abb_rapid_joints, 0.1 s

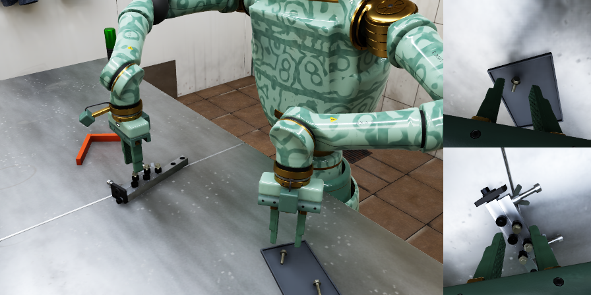R joints 105 4 -112 59 -101 86 -152, 600 -31 71, -1 0 -100, -1 -100 0, 34. L joints 81 66 -84 114 96 -97 118, 478 341 45, 13 11 -99, -62 78 1, 34. Torso joints 236. Base. Camera 951 760 613, -52 -68 -51, -79 61 0
T_ROB_R: MoveAbsJ [105.3,3.7,-112.1,59.1,-100.9,86.5,-151.9], vmax, fine, tool0;
T_ROB_R: g_MoveTo 34.1;
T_ROB_L: MoveAbsJ [80.8,65.6,-83.6,114.0,96.1,-97.3,118.3], vmax, fine, tool0;
T_ROB_L: g_MoveTo 34.5;
Set_torso [236.1];
Set_base [0.0,0.0,0.0];

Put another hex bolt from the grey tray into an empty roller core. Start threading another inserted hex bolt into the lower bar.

T_ROB_R: MoveAbsJ [105.2,3.5,-112.2,58.9,-100.9,86.5,-151.9], vmax, fine, tool0;
T_ROB_R: g_MoveTo 26.1;
T_ROB_L: MoveAbsJ [80.6,65.5,-83.6,113.7,95.8,-97.1,118.1], vmax, fine, tool0;
Set_base [0.1,0.2,0.0];
